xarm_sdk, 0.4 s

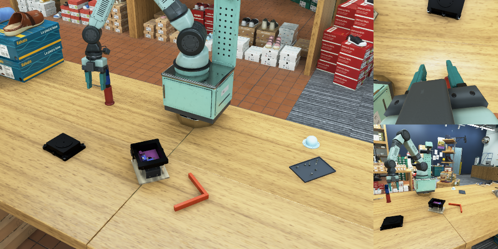R 259 -354 195, 15 5 -99, 26 -97 0, 52. Camera 1320 670 973, -72 -40 -57, -48 88 0
arm.set_servo_cartesian([259.0, -354.4, 195.2, -179.7, -9.2, 14.9])
arm.set_gripper_position(473)

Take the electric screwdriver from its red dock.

arm.set_servo_cartesian([176.9, -405.8, 218.8, -179.8, -4.1, 6.6])
